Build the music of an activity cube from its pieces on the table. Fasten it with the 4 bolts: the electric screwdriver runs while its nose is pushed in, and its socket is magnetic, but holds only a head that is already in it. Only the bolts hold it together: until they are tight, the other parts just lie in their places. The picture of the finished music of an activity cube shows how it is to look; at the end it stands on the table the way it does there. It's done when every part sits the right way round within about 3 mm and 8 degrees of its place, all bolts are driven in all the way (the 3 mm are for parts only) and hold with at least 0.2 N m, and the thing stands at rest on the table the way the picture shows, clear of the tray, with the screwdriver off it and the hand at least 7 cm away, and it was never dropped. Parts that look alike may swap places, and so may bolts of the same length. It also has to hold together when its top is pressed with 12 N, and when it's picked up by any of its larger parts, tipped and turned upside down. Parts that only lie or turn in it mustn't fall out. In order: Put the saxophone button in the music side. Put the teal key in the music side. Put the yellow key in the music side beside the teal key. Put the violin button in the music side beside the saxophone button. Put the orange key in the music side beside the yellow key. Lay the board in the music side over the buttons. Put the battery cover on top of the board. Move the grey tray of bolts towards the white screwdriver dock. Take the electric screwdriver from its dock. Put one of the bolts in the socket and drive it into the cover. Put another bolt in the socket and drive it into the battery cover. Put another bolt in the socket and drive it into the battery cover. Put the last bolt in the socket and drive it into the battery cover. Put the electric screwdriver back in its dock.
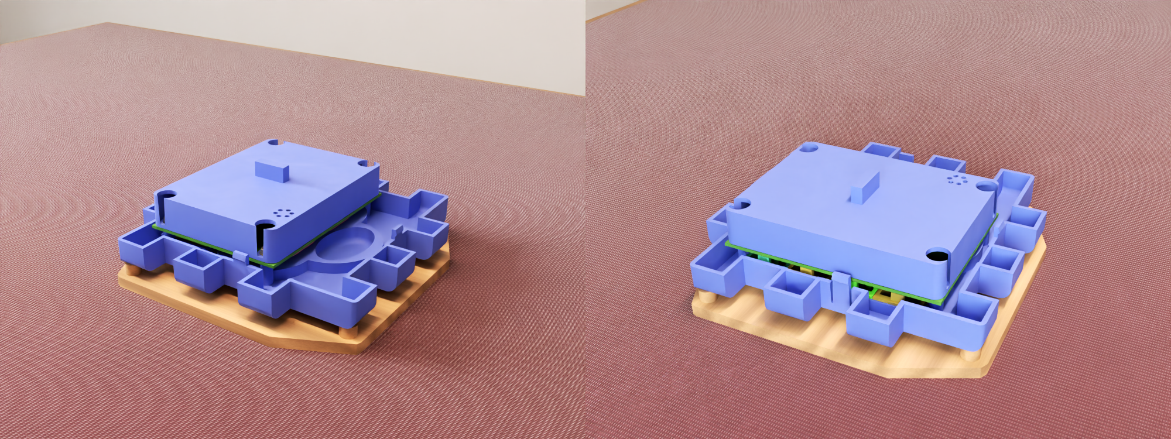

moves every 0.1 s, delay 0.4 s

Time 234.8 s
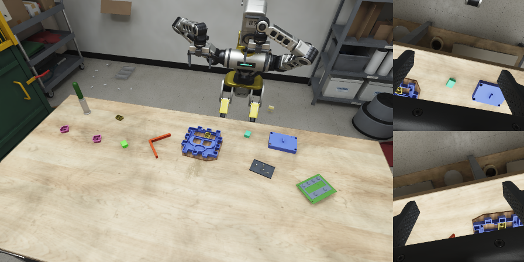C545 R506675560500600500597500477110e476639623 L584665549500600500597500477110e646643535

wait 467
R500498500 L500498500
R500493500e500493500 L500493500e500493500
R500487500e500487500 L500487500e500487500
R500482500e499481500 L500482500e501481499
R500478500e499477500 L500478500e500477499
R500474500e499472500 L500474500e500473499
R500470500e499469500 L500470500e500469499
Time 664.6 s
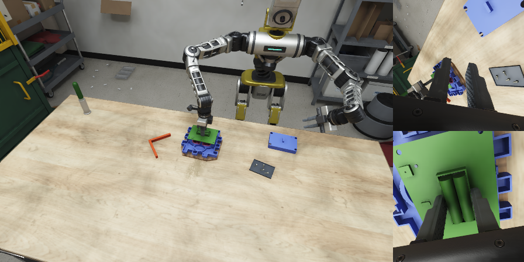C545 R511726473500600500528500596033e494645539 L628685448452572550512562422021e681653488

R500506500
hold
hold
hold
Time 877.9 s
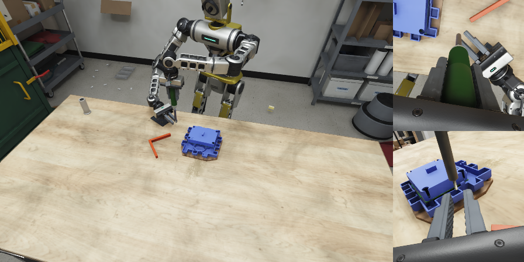C545 R469723493567515427426498432015e437695603 L472678489501600501405500531030e544633491

R489503513500491527500 L524506497
R490503514501489527495 L524508498
R489503514502488527500 L522510498
R489503514502487526500e485474495 L520512498
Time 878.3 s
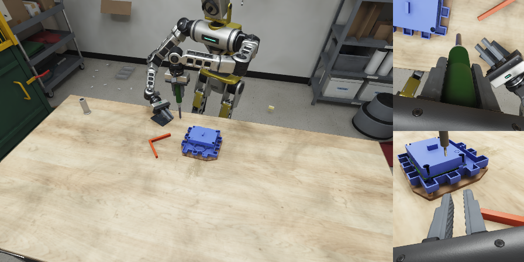C545 R464723499563536431436474427015e427686608 L481675489501600501405500531030e553632488

R489503514503485525500 L517514498499500500500
R490503514504484524500 L514513498
R490502514504483523500 L509509499
R490503515505482522500 L504506500
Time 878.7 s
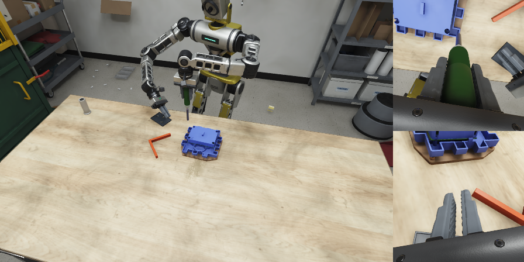C545 R459724505553561442464454419010e419675607 L491679488501600501405500531030e563635485

R490504515506482521500 L501502500
R491504514507481520500
R492504512508480520500
R492505511509479519500
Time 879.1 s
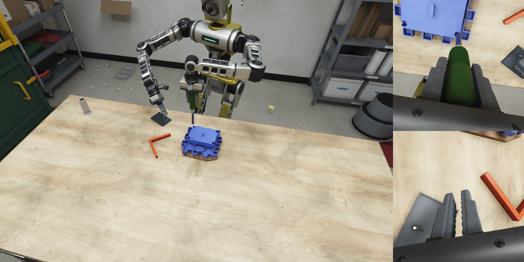C545 R455726510542579455498451413010e417668605 L496684487500600500405500531030e568637485

R493505511510479517500
R494505510511479515500
R494506508511480514500
R494506506509484511500
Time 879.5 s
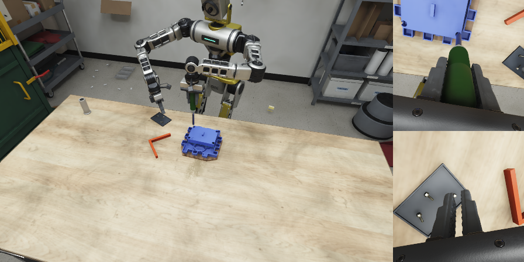C545 R450728517522594476542468415010e417661597 L497685487501600500405500531030e568638485

R496504504506489507500
R498503503504493504500
hold
hold
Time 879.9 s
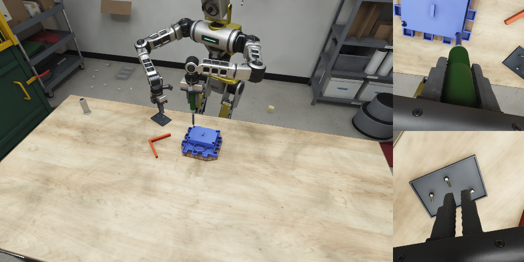C545 R448730521507600493568490428010e419659590 L497685487501600500405500531030e568638485

hold
hold
hold
hold
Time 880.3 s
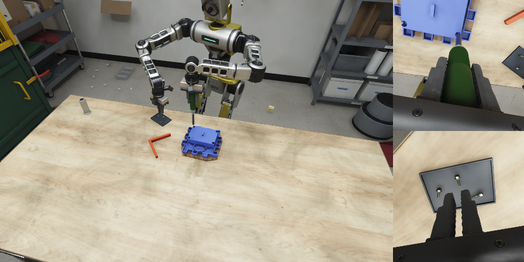C545 R446731522500600501577500436010e421658587 L497685487501600500405500531030e568638485

hold
hold
hold
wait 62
R500504500 L500501500
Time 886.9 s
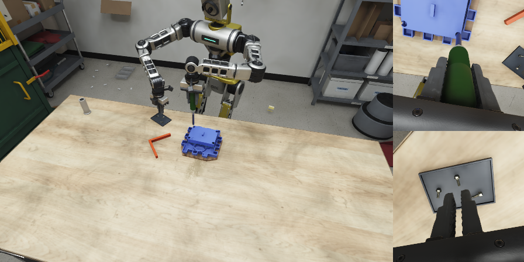C545 R446731522500600500576500436010e421658587 L497685487501600500405500531030e568638485

R500510499 L500504501
R500517499500500501500 L501507502
R499521500 L501508502
R499519501 L501508502
R499514500 L501506502
R500509499 L501504501
R501507500
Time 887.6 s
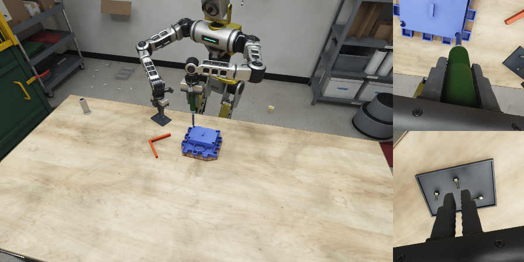C545 R446737522499600501576501435010e422661586 L497688487500600500405500531030e568639485

R500505501
R500503500
R500502500
hold
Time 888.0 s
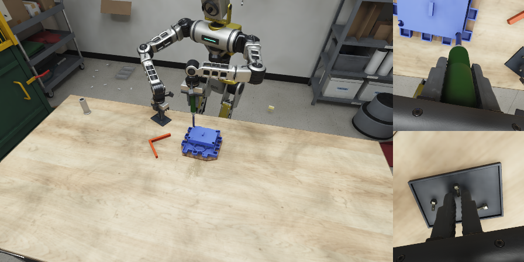C545 R446742522499600500576501436010e423664585 L497690488500600500405500531030e569640485

R500501500500500500491
hold
hold
hold
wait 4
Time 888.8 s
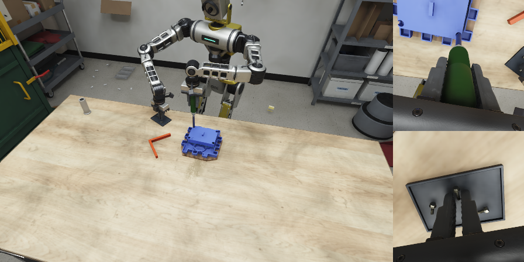C545 R446743522499600500576501436009e423664585 L497690488501600500405500531030e569640485

hold
hold
hold
hold
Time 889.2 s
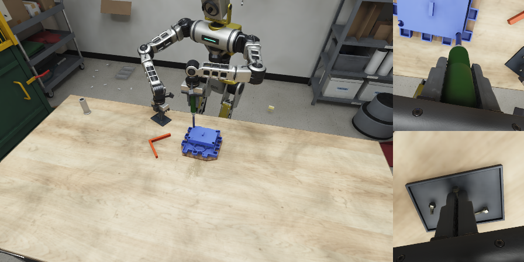C545 R446743522499600500576501436003e423664585 L497690488500600500405500531030e569640485

hold
hold
hold
hold
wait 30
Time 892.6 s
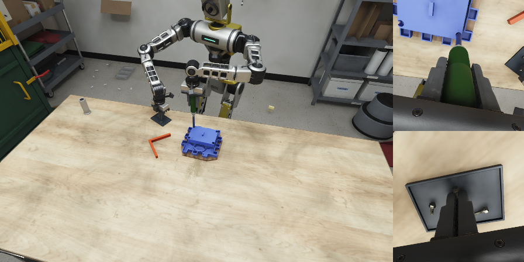C545 R446743522499600500576501436003e423664585 L497690488501600500405500531030e569640485

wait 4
L500500500
L500503499
L500505499
L500506500
L500506500
L500506500
L499506500
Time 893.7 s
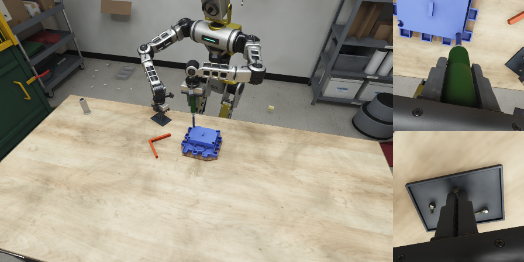C545 R446743522499600500576501436003e423664585 L497691488500600500405500531030e569640485

L499506500
L500505500
L500507499
hold
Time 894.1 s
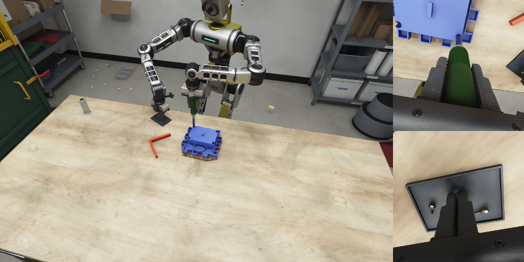C545 R446743522499600500576501436003e424664585 L497694488501600500405500531030e569642485

L500505500
L500505500
L500506499
L500506499
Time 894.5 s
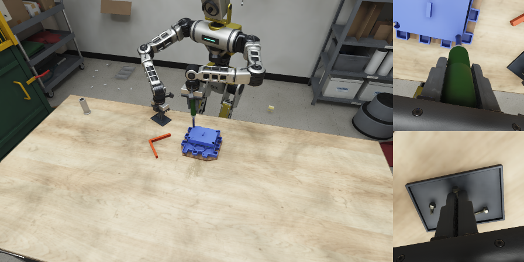C545 R446743522499600500576501436003e424664585 L497695488501600501405500531030e568643485

hold
hold
L500506500
hold
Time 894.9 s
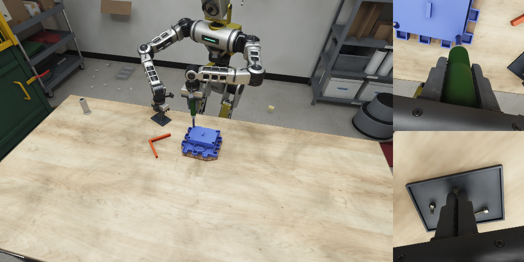C545 R446743522499600500576501435003e424664585 L497696488501600500405501531030e568643485

hold
L500506499
hold
hold
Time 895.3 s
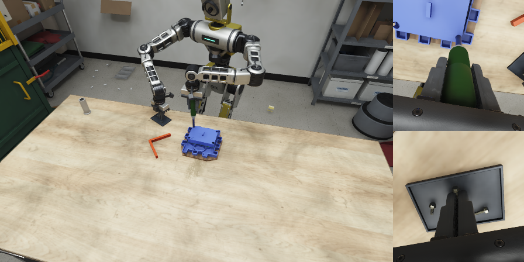C545 R446743522499600500576501436003e424664585 L497696488501600501405501531030e568643485

L500506500
hold
L500507499
hold
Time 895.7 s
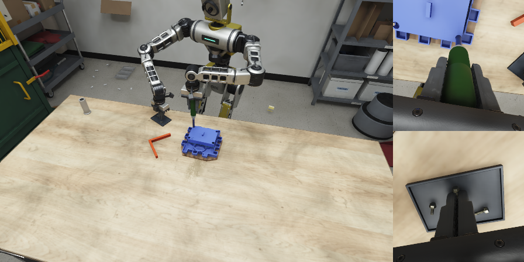C545 R446743522499600500576501436003e423664585 L497696488501600501405501531030e568643485

hold
hold
hold
hold
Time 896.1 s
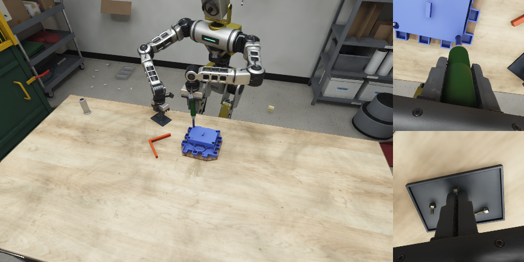C545 R446743522499600500576501435003e423664585 L497696488501600501405501531030e568643485

hold
hold
L500507500
hold
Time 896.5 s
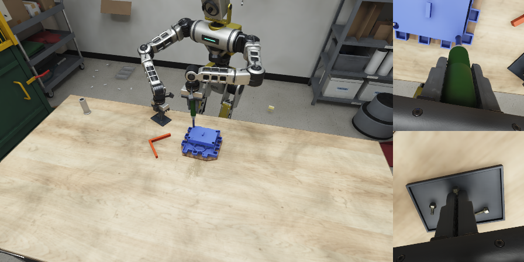C545 R446743522499600500576501435003e423664585 L497697488501600501405501531030e568643485

hold
hold
hold
hold
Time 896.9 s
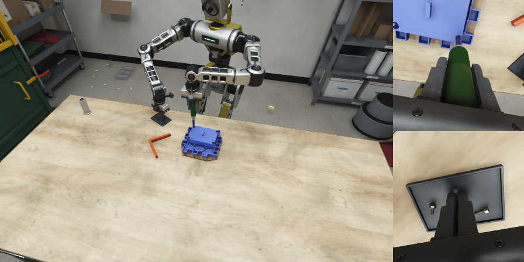C545 R446743522499600500576501436003e423664585 L497697488501600500405501531030e568643485

hold
hold
L500506499
hold
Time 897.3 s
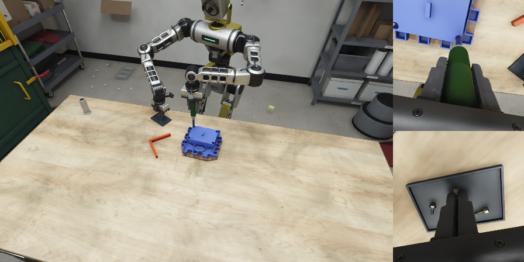C545 R446743522499600500576501436003e423664585 L497697488501600500405501531030e568643485

hold
L500506500
hold
L500506499
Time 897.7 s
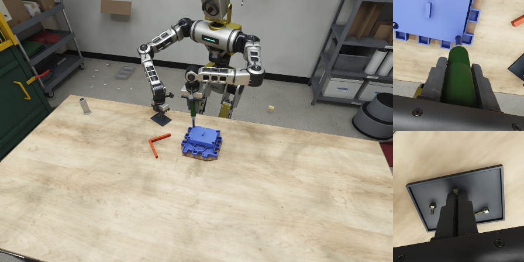C545 R446743522499600500576501436003e423664585 L497697488501600500405501531030e568643485

hold
L500507499
L500506500
hold
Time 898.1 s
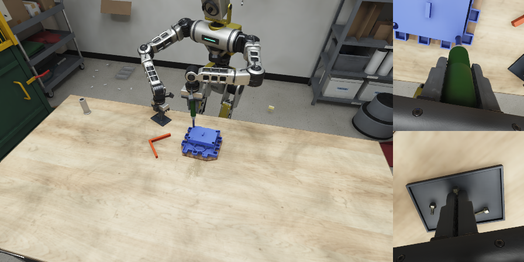C545 R446743522499600500576501436003e423664585 L497697488501600500405501531030e568643485

hold
hold
hold
hold
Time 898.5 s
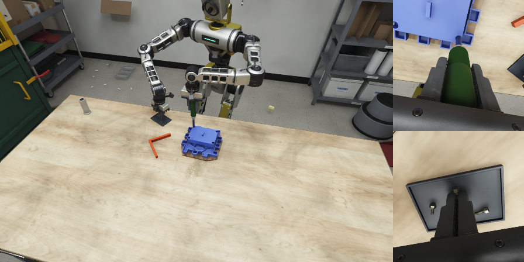C545 R446743522499600500576501436003e424664585 L497697488501600500405501530030e568644485

hold
hold
hold
hold
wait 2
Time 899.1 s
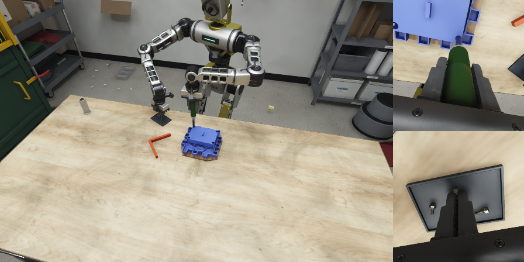C545 R446743522499600500576501436003e423664585 L497697488501600500405501531030e568644485

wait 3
L500503499500497500500
L500499499500495500500
L500490498
L501485498
